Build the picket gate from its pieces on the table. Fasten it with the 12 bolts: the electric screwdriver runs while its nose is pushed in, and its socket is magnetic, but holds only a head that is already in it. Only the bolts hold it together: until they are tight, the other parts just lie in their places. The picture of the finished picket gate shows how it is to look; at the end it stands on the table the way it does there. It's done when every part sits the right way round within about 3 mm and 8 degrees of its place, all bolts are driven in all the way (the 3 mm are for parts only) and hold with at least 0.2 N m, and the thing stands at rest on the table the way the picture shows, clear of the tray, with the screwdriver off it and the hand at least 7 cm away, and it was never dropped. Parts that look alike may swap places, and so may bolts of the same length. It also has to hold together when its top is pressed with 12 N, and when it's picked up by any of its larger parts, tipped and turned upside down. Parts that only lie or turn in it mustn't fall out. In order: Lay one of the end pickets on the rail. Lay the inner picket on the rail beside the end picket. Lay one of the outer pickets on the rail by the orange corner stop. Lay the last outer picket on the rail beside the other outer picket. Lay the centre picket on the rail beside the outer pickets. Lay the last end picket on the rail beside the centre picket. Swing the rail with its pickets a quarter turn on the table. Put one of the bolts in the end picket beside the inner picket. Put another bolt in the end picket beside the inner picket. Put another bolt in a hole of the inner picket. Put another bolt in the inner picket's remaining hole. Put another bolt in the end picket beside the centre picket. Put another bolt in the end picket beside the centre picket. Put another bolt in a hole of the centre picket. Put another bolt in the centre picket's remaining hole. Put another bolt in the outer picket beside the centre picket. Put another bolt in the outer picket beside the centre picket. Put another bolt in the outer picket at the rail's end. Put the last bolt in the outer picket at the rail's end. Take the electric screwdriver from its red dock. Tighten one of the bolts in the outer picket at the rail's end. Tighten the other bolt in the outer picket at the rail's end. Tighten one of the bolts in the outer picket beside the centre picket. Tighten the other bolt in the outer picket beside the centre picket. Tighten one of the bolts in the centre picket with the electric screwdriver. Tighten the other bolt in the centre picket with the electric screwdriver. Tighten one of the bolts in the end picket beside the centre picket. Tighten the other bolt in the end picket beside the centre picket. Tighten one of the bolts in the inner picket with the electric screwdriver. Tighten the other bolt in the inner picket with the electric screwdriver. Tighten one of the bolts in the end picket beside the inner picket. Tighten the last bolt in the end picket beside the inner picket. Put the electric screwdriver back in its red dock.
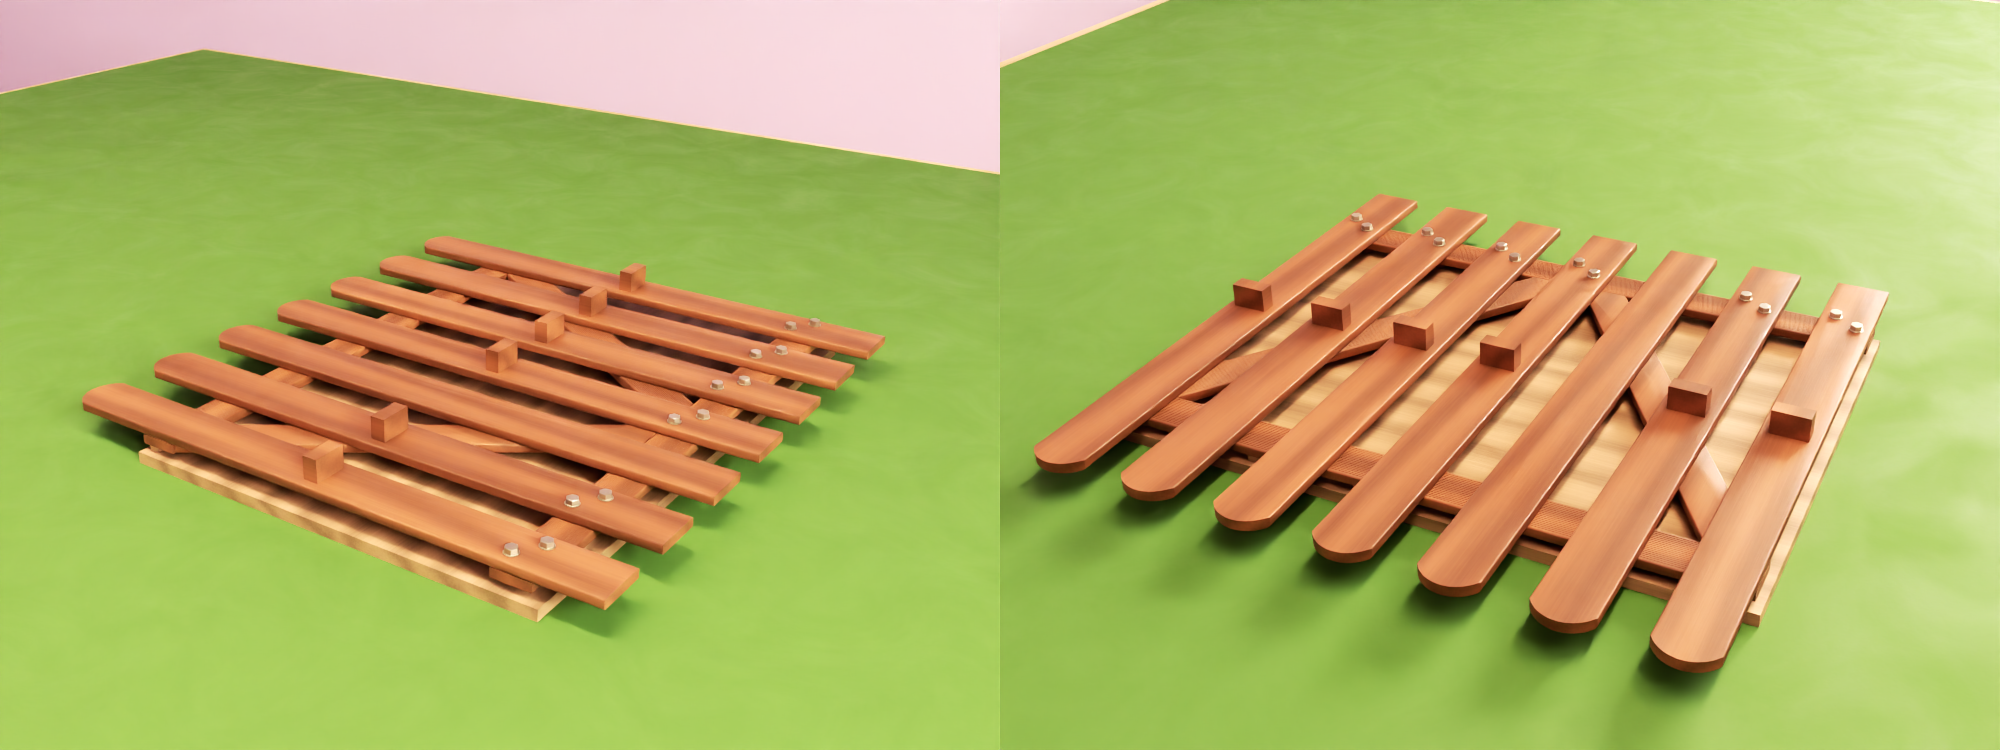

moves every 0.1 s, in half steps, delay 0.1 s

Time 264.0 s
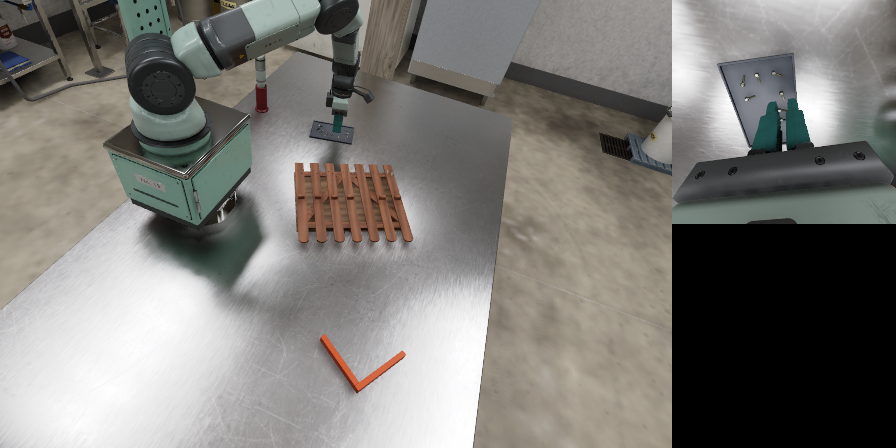C549 R524685515500600500494500400012e505569460

R520524500
R516524498500502500500
R510518501
R504512502
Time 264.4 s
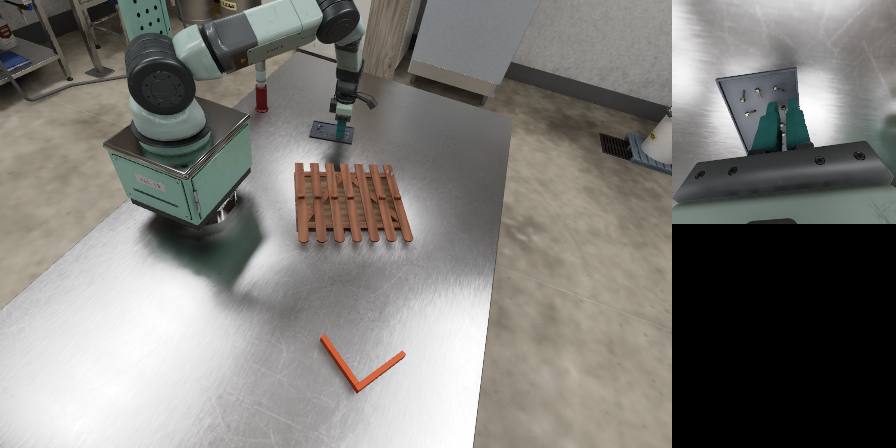C549 R527690515500600500493500400012e507575460

hold
R500502500
hold
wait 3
R500504500
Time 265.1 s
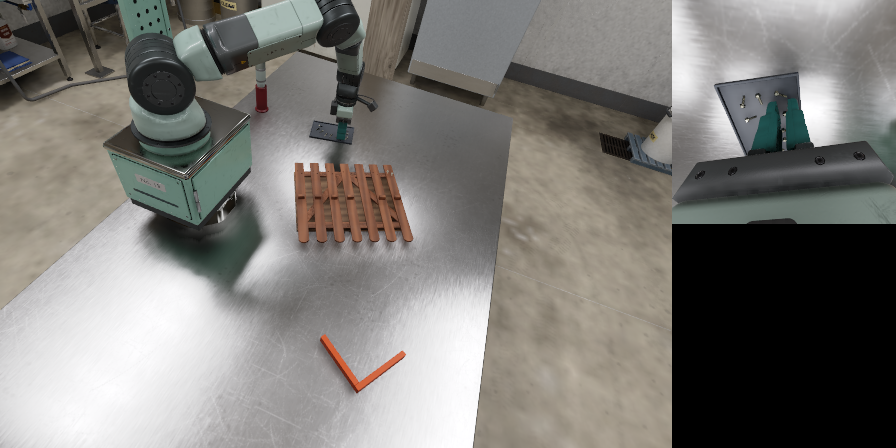C549 R528692515500600500493500400012e507576461

R500508500
R500508500
R500504500
R500504500
